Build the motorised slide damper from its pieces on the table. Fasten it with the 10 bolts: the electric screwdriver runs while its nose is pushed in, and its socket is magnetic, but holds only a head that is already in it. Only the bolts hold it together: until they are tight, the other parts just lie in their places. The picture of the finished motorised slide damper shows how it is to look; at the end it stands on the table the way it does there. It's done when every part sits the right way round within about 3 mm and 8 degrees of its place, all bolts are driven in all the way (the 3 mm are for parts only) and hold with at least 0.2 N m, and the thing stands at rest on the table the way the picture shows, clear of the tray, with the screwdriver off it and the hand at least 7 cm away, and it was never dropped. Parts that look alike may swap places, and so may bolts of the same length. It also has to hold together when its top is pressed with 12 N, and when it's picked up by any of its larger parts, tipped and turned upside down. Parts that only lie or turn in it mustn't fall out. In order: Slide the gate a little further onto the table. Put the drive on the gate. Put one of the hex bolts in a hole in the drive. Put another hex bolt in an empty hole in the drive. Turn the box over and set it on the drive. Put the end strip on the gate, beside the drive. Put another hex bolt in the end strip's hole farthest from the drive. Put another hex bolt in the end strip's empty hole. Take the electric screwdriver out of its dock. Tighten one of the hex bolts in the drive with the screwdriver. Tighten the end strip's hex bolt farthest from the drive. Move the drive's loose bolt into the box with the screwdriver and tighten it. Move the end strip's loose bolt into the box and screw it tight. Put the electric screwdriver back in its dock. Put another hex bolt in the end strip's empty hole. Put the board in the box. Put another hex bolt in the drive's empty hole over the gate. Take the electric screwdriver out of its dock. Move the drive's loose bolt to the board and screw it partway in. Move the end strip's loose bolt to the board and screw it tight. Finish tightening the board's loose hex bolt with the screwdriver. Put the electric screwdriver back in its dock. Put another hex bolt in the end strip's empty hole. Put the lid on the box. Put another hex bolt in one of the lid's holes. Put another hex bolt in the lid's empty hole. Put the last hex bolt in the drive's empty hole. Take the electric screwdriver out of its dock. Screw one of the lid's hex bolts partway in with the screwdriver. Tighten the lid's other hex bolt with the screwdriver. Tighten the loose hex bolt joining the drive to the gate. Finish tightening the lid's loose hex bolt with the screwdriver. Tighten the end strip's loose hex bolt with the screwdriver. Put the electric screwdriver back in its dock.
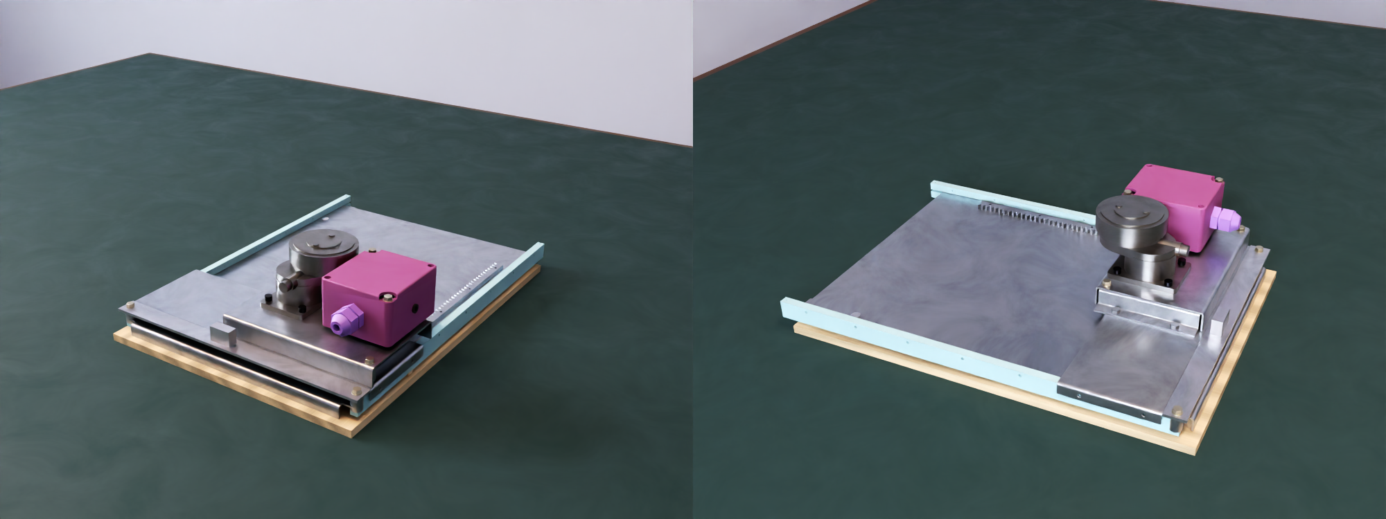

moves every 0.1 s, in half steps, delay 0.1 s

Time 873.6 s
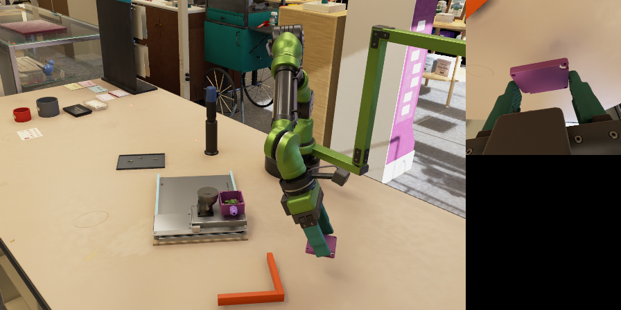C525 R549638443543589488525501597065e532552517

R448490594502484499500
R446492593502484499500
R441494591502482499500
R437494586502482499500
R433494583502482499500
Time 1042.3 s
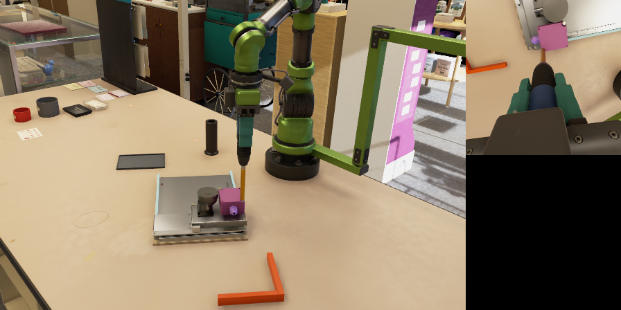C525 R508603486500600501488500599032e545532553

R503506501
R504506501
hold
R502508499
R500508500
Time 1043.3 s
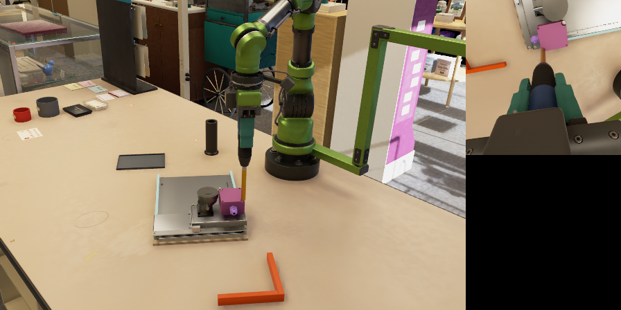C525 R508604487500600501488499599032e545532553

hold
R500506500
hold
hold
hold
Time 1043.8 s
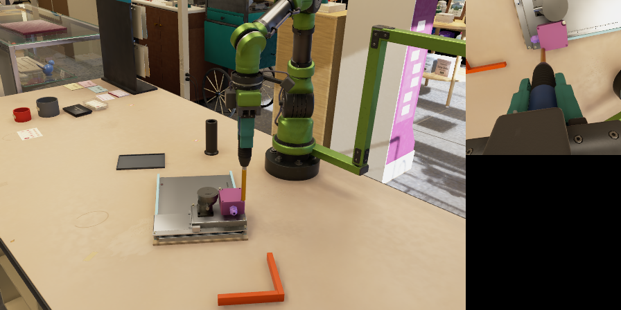C525 R508604487500600501488499599032e545532553

hold
hold
hold
hold
hold
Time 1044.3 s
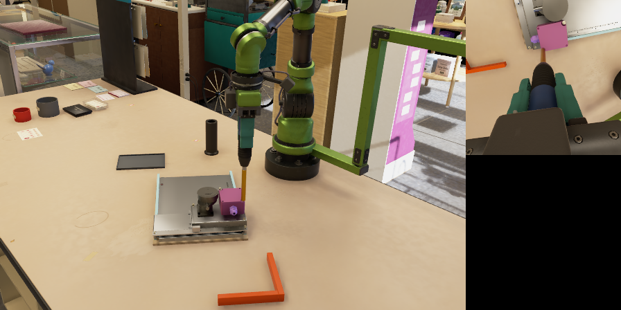C525 R508604487500600501488500599032e545532553

R500504500
R500498500
R500494500
R500488500
R500476500
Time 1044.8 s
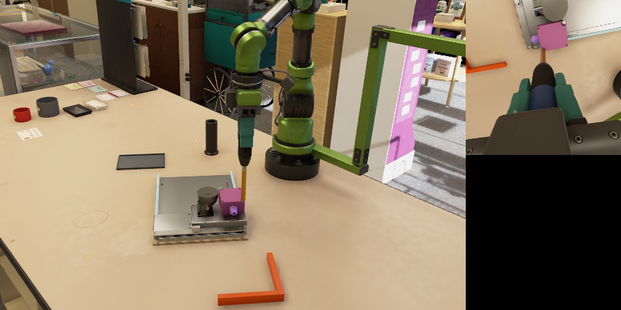C525 R508603487500600500488500599032e545531554

R500460500
R500452500
R499452498
R501462497
R500480500
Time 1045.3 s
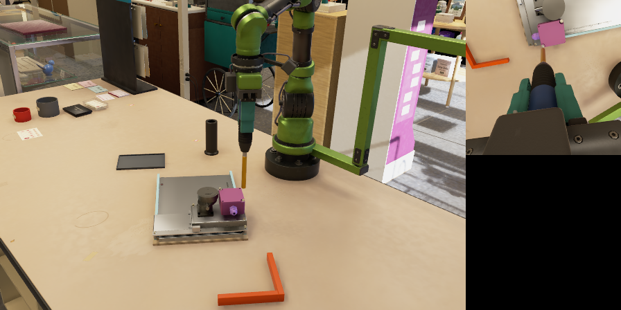C525 R508593487500600500488500599032e545531555

hold
hold
hold
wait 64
R499492503500498500500
R495486504500494500500
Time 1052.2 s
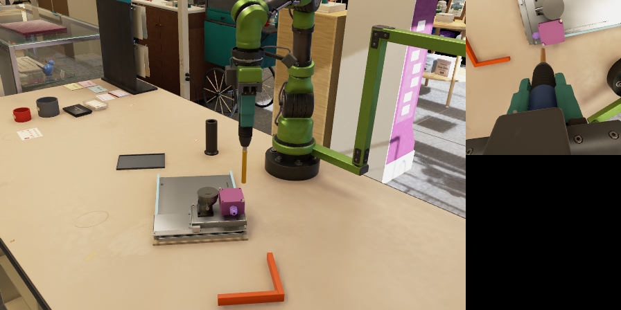C525 R508591487500600500488500599032e545531555

R486482513500488500500
R476482523500482500500
R466484531500478500500
R456490539500474500500
R453500542500472500500
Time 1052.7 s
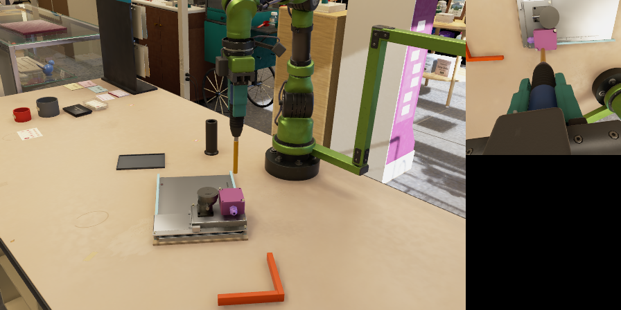C525 R502587492500600500472500596032e544531557

R458508538500472500500
R471514525500480500500
R487522511500490500500
R497516503
R500504500500498500500
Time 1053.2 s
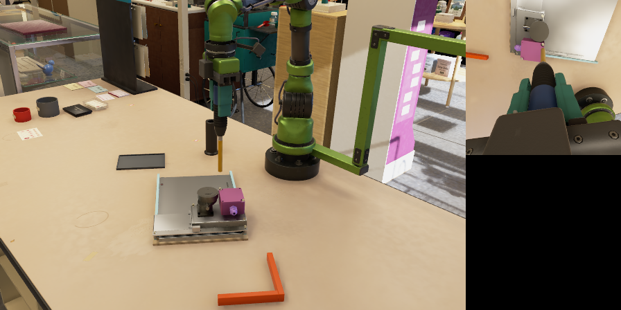C525 R494591499501600500455500589032e543531559

R500498500
hold
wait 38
R500500500
R499508498500492500500
R499516498500480500500
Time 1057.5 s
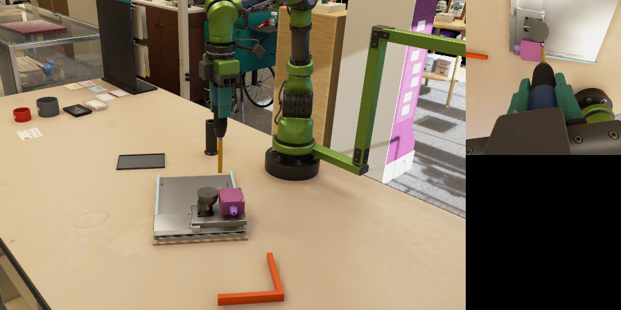C525 R494592499500600500454500589032e543531559

R500516500500474500500
R500516500500472500500
R500518500500474500500
R499524498500478500500
R499524498500486500500
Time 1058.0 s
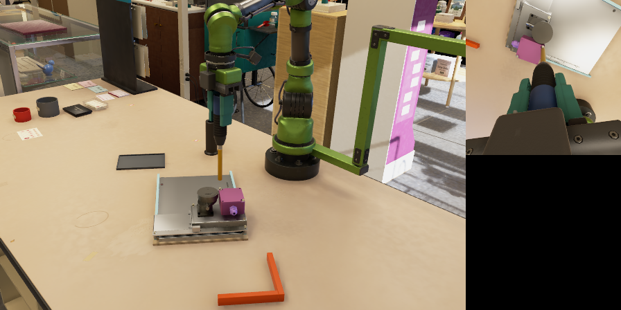C525 R494597499501600500434500575032e543531559

R500522500
R501516502
R500508500
R500502500
R500500500
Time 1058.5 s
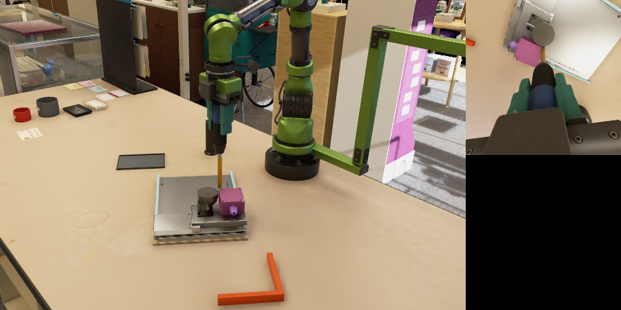C525 R494602499500600500431500572032e543531558

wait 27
R501498502
hold
hold
hold
hold
hold
hold
hold
hold
hold
hold
R500502500
R500506500
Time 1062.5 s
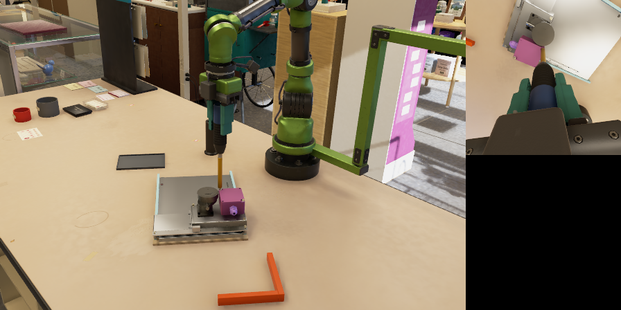C525 R494602499500600500431500572032e543531558

R500506500
hold
R498500501
hold
hold
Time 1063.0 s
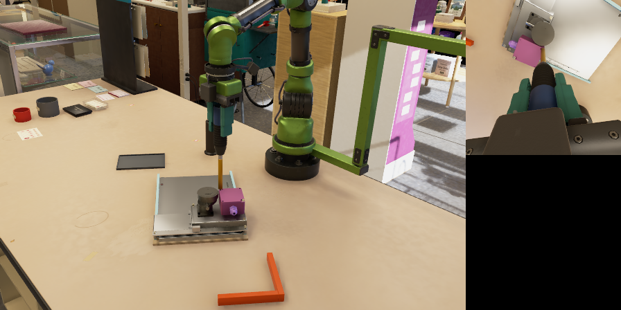C525 R494603499501600500431500572032e543531557

hold
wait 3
R499498498
R499492498
R499484498
R500472500
